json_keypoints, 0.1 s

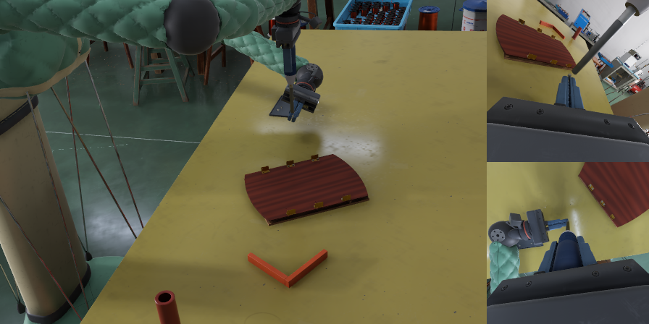R 700 282 1024, 0 1 -100, 0 -100 -1, 36. L 697 294 848, -8 -98 -20, -93 0 37, 2. Camera 1040 -1172 1655, -28 80 -54, 96 28 -9
{"right": {"points": [699.6, 280.3, 1144.1, 699.8, 309.4, 1024.5, 699.9, 253.8, 1023.9]}, "left": {"points": [707.3, 411.0, 872.5, 687.2, 293.9, 852.1, 707.3, 293.9, 844.0]}}

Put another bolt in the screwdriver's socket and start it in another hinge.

{"right": {"points": [699.4, 280.3, 1145.4, 699.6, 291.6, 1025.5, 699.7, 271.6, 1025.3]}, "left": {"points": [706.2, 412.4, 879.0, 686.8, 295.3, 858.4, 705.4, 295.3, 850.9]}}
